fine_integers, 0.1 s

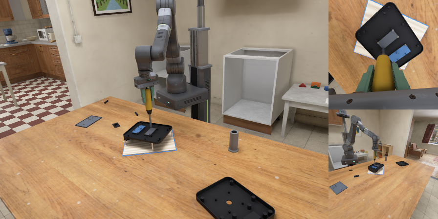R 461 339 227, 0 -4 -100, 100 -2 0, 34. Base. Camera 930 1305 630, -46 -79 -40, -85 53 -8
46145,33925,22666,22299,21761,-403,3358,0,0,0

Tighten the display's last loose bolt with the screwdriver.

46105,33859,23228,22307,21759,-366,0,-2,2,0
